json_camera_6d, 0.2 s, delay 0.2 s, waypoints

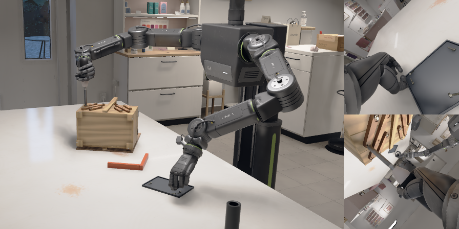R -373 -145 1769, -41 41 -81, 91 29 -31, 0, tips 13 39 102, 16 47 104, 5 28 97, -11 39 103, -24 39 91. L 19 240 1417, -4 96 26, 58 -19 79, 3, tips 14 -28 90, 15 -51 92, 6 -36 62, -9 -34 56, -18 -33 50. Base. Camera 622, 4 -97 -26
{"right": {"position": [-0.373, -0.145, 1.769], "rotation": [-0.107, 0.863, 0.494, 0.906, 0.289, -0.310], "gripper": 0.000, "thumb": [0.013, 0.039, 0.102], "index": [0.016, 0.047, 0.104], "middle": [0.005, 0.028, 0.097], "ring": [-0.011, 0.039, 0.103], "little": [-0.024, 0.039, 0.091]}, "left": {"position": [0.019, 0.240, 1.417], "rotation": [-0.814, -0.182, 0.552, 0.580, -0.190, 0.792], "gripper": 0.003, "thumb": [0.014, -0.028, 0.090], "index": [0.015, -0.051, 0.092], "middle": [0.006, -0.036, 0.062], "ring": [-0.009, -0.034, 0.056], "little": [-0.018, -0.033, 0.050]}, "base": [0.000, 0.000, 0.000]}

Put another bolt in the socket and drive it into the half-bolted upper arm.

{"right": {"position": [-0.373, -0.144, 1.770], "rotation": [-0.099, 0.860, 0.500, 0.904, 0.288, -0.316], "gripper": 0.000, "thumb": [0.011, 0.050, 0.098], "index": [0.016, 0.039, 0.102], "middle": [0.005, 0.027, 0.097], "ring": [-0.011, 0.039, 0.103], "little": [-0.023, 0.039, 0.090]}, "left": {"position": [0.020, 0.241, 1.417], "rotation": [-0.811, -0.191, 0.553, 0.583, -0.188, 0.790], "gripper": 0.003, "thumb": [0.014, -0.029, 0.090], "index": [0.014, -0.052, 0.092], "middle": [0.005, -0.037, 0.062], "ring": [-0.009, -0.034, 0.056], "little": [-0.018, -0.033, 0.049]}, "base": [0.000, 0.000, 0.000]}
